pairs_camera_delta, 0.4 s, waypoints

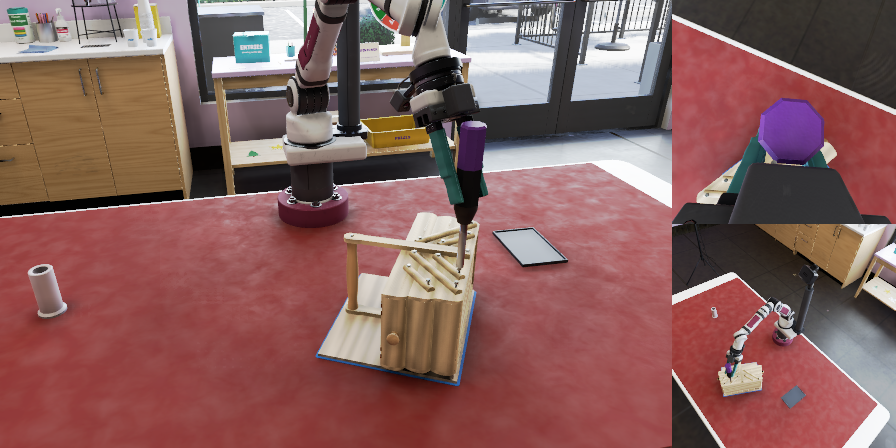R 175 -43 729, 26 97 1, -87 24 -43, 31. Camera 570, -2 -89 -45

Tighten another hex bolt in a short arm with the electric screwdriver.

position x=+0 y=+2 z=+3 rotation rx=-0.1 ry=+0.0 rz=-0.1 grip=-31
